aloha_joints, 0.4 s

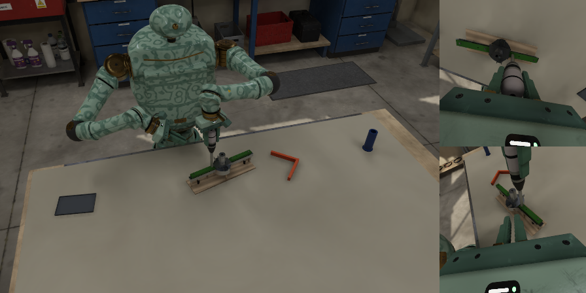R joints 53 44 -47 131 -127 69 -25, 432 -37 189, 22 80 -56, 96 -27 0, 9. L joints 101 22 -79 97 135 -126 -46, 495 68 219, 0 0 -100, 26 -97 0, 36. Torso joints 249. Base. Camera 1556 -194 1159, -72 20 -66, 27 96 0
[1.769, 0.389, -1.375, 1.693, 2.362, -2.195, -0.802, 0.33, 0.918, 0.765, -0.815, 2.285, -2.213, 1.204, -0.435, 0.08, 0.249, 0.000, 0.000, 0.000]

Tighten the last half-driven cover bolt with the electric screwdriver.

[1.758, 0.389, -1.374, 1.691, 2.351, -2.191, -0.808, 0.24, 0.919, 0.764, -0.815, 2.283, -2.212, 1.205, -0.437, 0.09, 0.249, 0.000, 0.000, 0.000]
